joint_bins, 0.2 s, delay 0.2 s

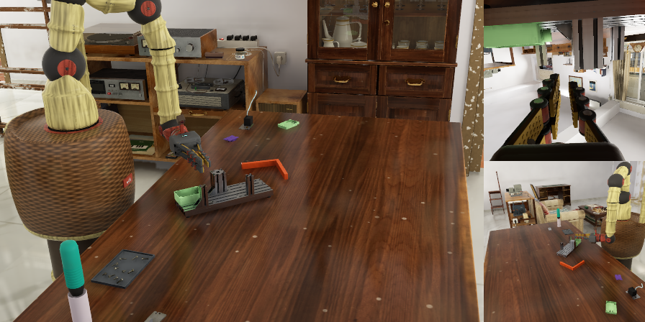R joints -40 13 85 81 -93 84 0, 464 2 117, 67 -74 -10, 74 67 3, 12. Torso joints 239. Base. Camera 1052 -1520 809, -27 88 -39, 96 27 -4

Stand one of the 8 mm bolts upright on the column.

152 107 122 144 134 103 134 30 128 128 128 128
